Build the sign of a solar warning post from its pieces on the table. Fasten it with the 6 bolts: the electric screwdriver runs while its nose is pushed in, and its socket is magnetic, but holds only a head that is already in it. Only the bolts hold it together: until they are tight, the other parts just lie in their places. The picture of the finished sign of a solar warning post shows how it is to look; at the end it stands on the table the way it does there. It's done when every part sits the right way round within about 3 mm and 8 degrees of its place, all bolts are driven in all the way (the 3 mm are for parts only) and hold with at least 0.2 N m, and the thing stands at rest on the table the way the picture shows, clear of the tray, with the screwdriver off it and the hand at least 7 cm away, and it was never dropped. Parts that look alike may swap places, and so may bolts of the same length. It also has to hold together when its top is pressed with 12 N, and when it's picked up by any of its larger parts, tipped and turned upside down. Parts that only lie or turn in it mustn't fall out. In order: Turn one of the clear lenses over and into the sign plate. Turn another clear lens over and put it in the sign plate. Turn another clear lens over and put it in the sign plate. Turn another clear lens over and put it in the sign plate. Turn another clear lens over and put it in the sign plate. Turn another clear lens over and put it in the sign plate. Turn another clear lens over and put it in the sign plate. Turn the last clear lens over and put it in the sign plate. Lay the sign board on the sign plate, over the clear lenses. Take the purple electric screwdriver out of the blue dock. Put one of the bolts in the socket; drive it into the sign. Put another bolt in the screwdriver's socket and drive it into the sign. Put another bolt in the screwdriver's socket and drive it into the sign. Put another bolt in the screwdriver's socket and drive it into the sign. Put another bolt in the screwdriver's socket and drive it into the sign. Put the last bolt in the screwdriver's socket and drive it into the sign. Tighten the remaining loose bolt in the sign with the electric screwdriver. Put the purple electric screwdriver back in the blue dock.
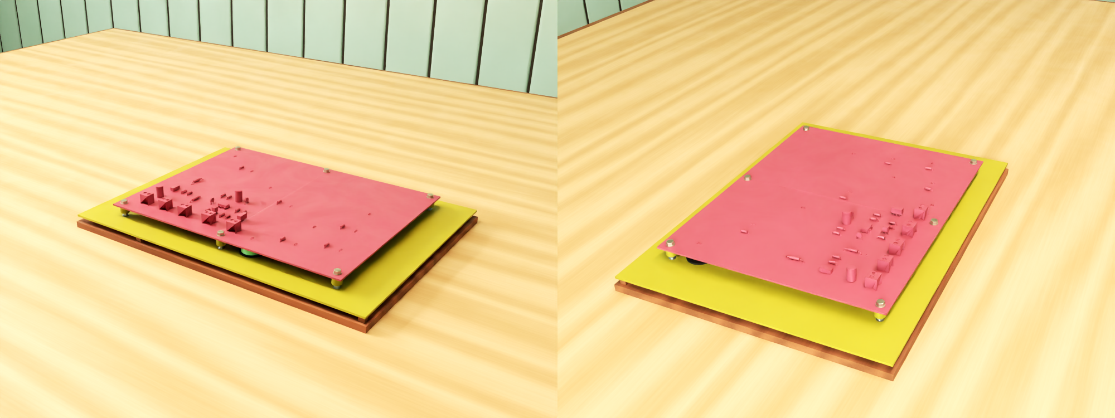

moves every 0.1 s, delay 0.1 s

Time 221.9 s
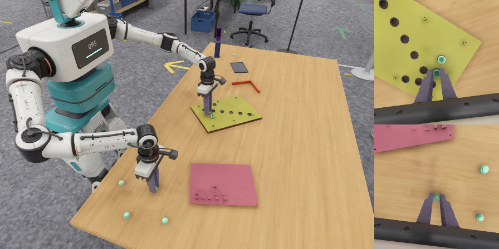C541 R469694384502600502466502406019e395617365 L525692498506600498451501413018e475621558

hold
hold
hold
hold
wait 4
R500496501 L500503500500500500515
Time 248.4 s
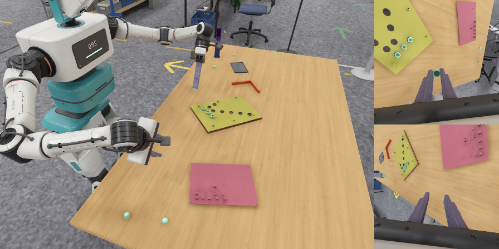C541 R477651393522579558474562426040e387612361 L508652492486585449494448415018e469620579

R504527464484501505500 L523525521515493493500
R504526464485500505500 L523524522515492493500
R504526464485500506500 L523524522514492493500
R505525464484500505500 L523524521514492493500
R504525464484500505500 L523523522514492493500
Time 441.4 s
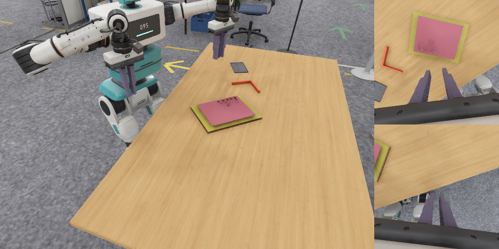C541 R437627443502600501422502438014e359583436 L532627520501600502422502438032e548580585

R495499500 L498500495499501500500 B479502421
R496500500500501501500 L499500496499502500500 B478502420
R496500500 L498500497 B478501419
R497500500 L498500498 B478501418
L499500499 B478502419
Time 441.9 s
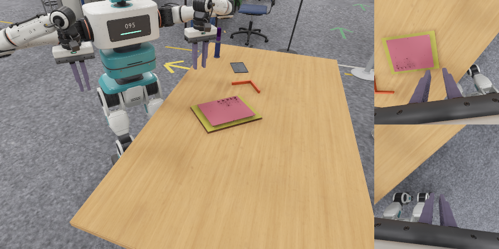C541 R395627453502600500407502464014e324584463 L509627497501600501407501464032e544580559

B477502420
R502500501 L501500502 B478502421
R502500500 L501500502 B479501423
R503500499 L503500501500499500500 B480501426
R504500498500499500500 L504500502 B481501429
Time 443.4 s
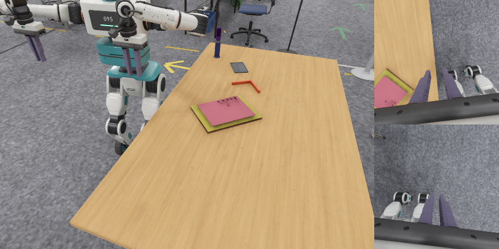C541 R325627516501600499404501529014e277582570 L442627481502600499404502529032e509581505

R509500491500497500500 L512500502500497500500 B497500489
R508500491500497500500 L512500503500497500500
R507500492500497500500 L511500503500497500500 B496500499
R506500493 L509500502500498500500 B489500500
R504500497500499500500 L505500503500499500500 B480500500
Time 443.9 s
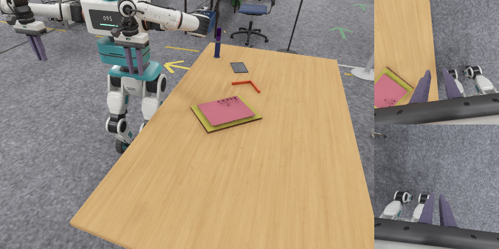C541 R328627516501600499404501527014e279582571 L445628484501600499404502527032e512582509

R503499500 L503499503500499500500 B472500500
R501499501 B465500500
Re499497503 B459500500
B453500500
B448500500
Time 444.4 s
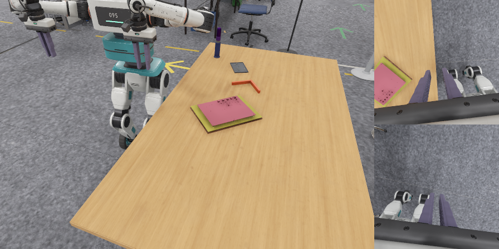C541 R334627533501600499404501527014e285581591 L452627502502600500403502526032e519583529

B443500500
B439500500
B435500500
B433500500
B432500499
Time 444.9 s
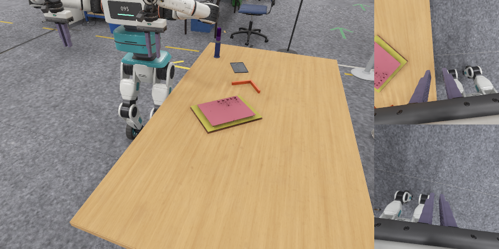C541 R343627566501600499404502527014e295581624 L461627535502600500403502526032e528583563

B432500499
B432500500
B433500500
B435500500
B439500500
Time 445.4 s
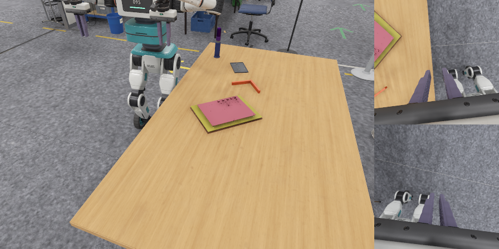C541 R352627600501600499404502527014e303581654 L470627568501600499403502526032e536583592

B443500500
B448500500
B453500500
B459500500
B466500500
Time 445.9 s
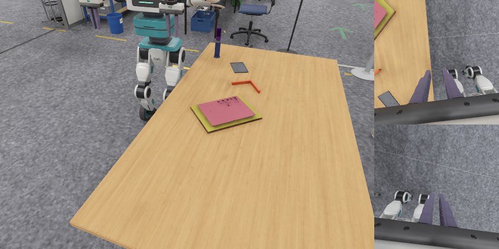C541 R361627630501600499404502527014e312581684 L479627598501600499403502526032e545583622

B473500500
B481500500
B489500500
hold
R501501498 L500501499 B501500504
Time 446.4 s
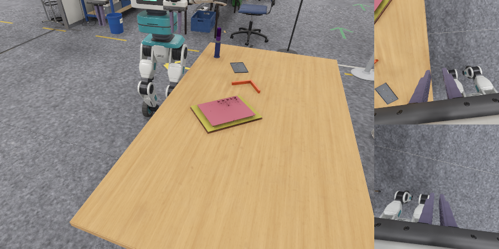C541 R365627643501600499404502527014e316581697 L483627611501600499403502526032e549583635

R503501496500499500500 L503501501500499500500 B504500510
R506500494500498500500 L508500503500498500500e507498506 B506500517
R508500493500497500500 L511500503500498500500 B508500525
R508500492500497500500 L512500504500497500500 B510500531
R509500492500497500500 L512500505501497500500 B513501537
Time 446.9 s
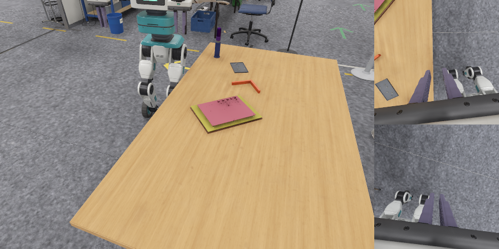C541 R372627632502600499401502517014e319580680 L492627612502600499401502517032e558583643

R509500493500497500500 L510500505501497500500 B515501543
R509500493500497500500 L510501505500497500500 B517501549
R508500494500498500500 L509500505500498500500 B519501555
R508500495500498500500 L508499505500498500500 B520501560
R508500495500497500500 L508500506500497500500 B522501564
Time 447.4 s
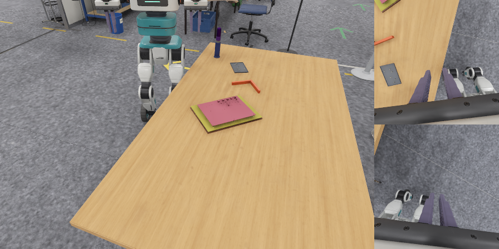C541 R392627610502600500400502496014e330580650 L513627616502600500400502496032e570584657

R508500497 L507500506 B524501568
R507500497499498500500 L506500505500498500500 B525502571
R507500497 L505500505 B526502575
R507500499500499500500 L505500505501499500500 B526502577
R505500500500499500500 L503500505501499500500 B527502579
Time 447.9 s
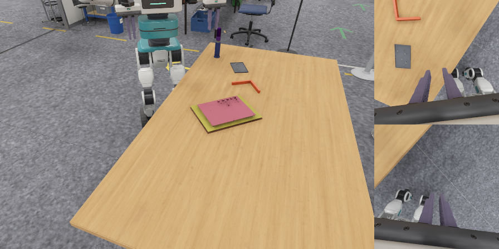C541 R431627583502600500407502463014e363579597 L543627630501600500407501462032e584585690

R504500500500499500500 L502500504500499500500 B528502580
R503500499500499500500 L502500503500499500500 B528502582
R502500500 L501501502500499500500 B528502582
B528502581
L500500500 B528502580
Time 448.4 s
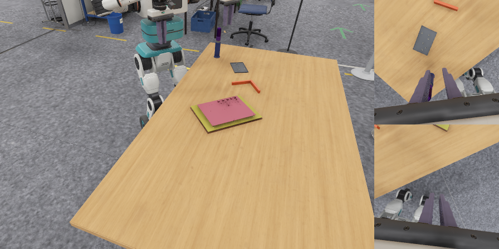C541 R471627571501600501423502437014e397579568 L564627649501600501423501436032e586585715

R499500500 L500500499 B527502578
R498500500 L500500498 B527502576
R497499499 L500500497500501500500 B526502574
R497500498500501499500 L500500496 B524502571
R496500498 L500500495500502500500 B523501566
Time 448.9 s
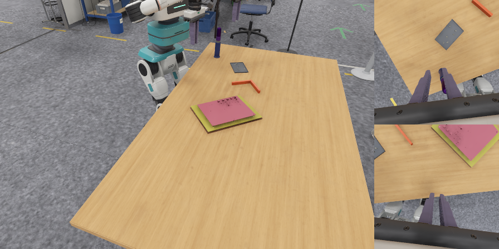C541 R517627570501600501447502415014e452579542 L581627674501600501448501415032e579585746

R494499498500502500500 L500500494 B521501562
R494500496500502500500 L500500492500502500500 B520501558
R494500496499502500500 L501500493500502500500 B518501553
R493500496499502500500 L502500492500502500500 B516501547
R492500495500502500500 L502500491501502500500 B514501541
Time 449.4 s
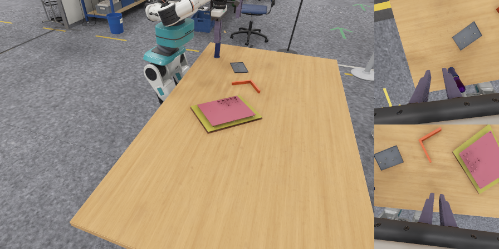C541 R545627577501600501465501406014e487580536 L588627691501600501465501406032e572584761

R492500493501503500500 L501499490501502500500 B512500534
R491500492500503500500 L502500489500503500500 B510500528
R491500492500503500500 L502500489500503500500 B508500522
R492499494500503500500 L503500489500503500500 B505500515
R491500493500503500500 L503500488500503500500 B503500508
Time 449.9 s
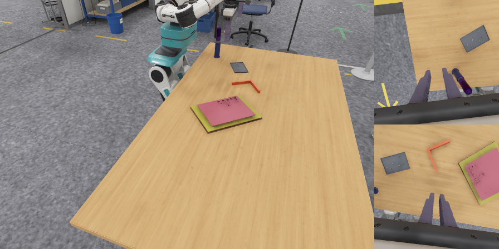C541 R556627579501600501470502405014e498581533 L591627696500600502471502404032e570583763

R491500492500503500500 L503499488500503500500
R492500493500502500500 L503499490
R494500495500501500500 L502500493499502499500
R497500498500501500500 L501500496e500496499
R499500500 L500500498500500500500
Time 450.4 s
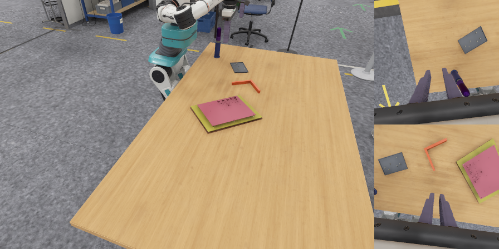C541 R553627576501600501467502406014e496581531 L593627692500600501467502406032e573583760

hold
hold
hold
hold
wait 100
R500500506500498500540 L501500502
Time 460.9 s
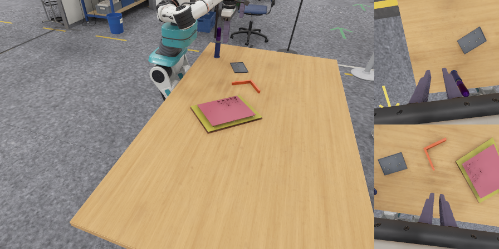C541 R553627576501600501467502406014e496581531 L593627691500600501467502406032e573582759

R501500517500495499540 L502500506
R502501530500492498540 L504500510
R502501541501489497540 L505501514
R502501547501487496540 L506501517
R502501549501486496521 L507500520
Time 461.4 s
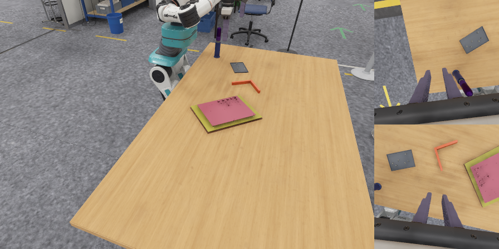C541 R554627592505600502481503402050e505580536 L594628697500600501467501406032e570583763

R502501549501486497500e528492519 L508499522
R503502549501486497500 L508500522
R503501549502486496500 L508500523
R503500549502486496500 L509500524
R503500549501486496500 L509500523
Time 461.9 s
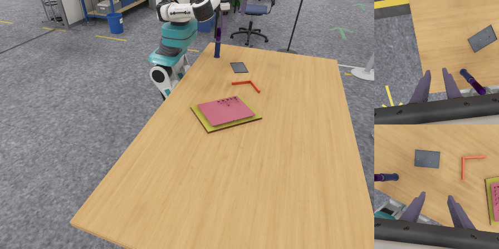C541 R555628617510599505506504400061e519577546 L598627708500600501467501406032e566585769

R503500549501486496500 L509500523
R502500549501486497500 L509500524
R502501550502486497500e521494535 L508500523
R502501550502486496500 L508500523
R502501549501486496500 L508500523
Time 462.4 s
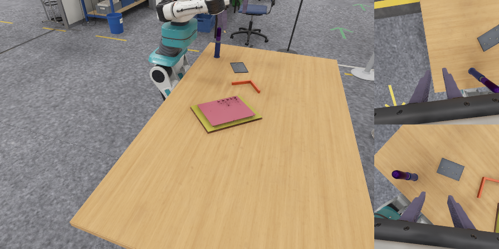C541 R556628648515598510535504407061e536573569 L604627722500600501467501406032e560587775

R502501549501486496500 L508500523
R502501549502486496500 L508500522
R501503548502487496500 L507500519
R502505547501487496500 L506500516
R502509537501490497500 L505500513
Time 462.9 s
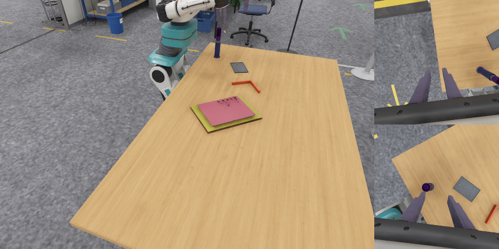C541 R556629675518597516559502419061e543573592 L608627734500600501467501406032e556588778

R501515520501494498500 L504500510
R500514507 L502500505
hold
R500501500501500500500
hold
